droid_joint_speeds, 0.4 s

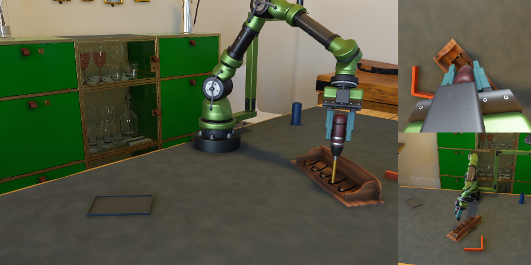R joints -21 27 -22 94 -29 61 56, 474 -38 152, 16 -33 -93, -89 -45 1, 37. Camera 920 -933 443, -71 65 -29, 68 74 0

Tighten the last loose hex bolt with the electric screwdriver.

[0.00, 0.01, 0.00, 0.00, 0.01, -0.02, 0.01, 1.00]
